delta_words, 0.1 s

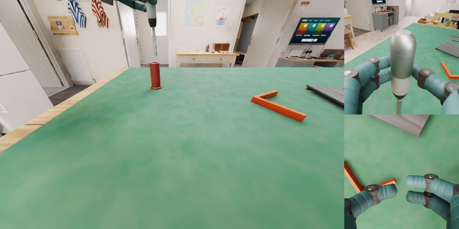R 402 13 221, 0 100 0, 12 0 -99, 10, tips 0 -14 130, 12 13 131, -12 13 131. L -70 -101 491, 88 23 42, 43 0 -90, 22, tips 0 20 145, 12 -19 146, -12 -20 146. Base. Camera 175, 0 54 84, 100 0 0

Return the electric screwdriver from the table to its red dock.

R right 1 tipaway 0 open 1t500499500i500499500m500500500 L right 1 up 1 close 15t500471486i500521492m500524490 B498505504
